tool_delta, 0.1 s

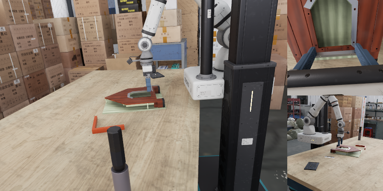R -2 345 1074, 0 100 0, -4 0 100, 87. Base. Camera 427, -3 34 94, 100 8 0

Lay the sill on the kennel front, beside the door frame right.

R500499508500500500499 B500500500
